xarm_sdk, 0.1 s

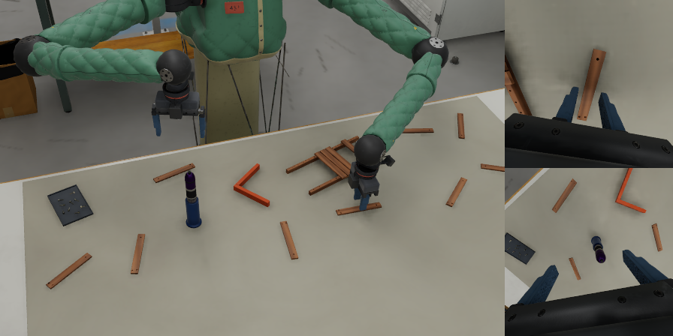R 707 -356 310, 1 0 -100, 35 94 0, 110. L 859 151 35, -1 0 -100, 100 -5 -1, 36. Base. Camera 1988 -551 1357, -70 22 -68, 29 96 1
right.set_servo_cartesian([706.6, -356.1, 310.1, 179.8, 0.3, 159.6])
right.set_gripper_position(850)
left.set_servo_cartesian([858.8, 151.3, 35.4, -179.6, -0.1, 87.1])
left.set_gripper_position(275)
base.move(0.0, 0.0, 0.0)

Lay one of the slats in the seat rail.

right.set_servo_cartesian([706.8, -355.8, 310.1, 179.9, 0.3, 159.6])
left.set_servo_cartesian([859.9, 150.6, 18.8, -179.8, 0.3, 87.1])
base.move(0.0, -0.2, 0.0)
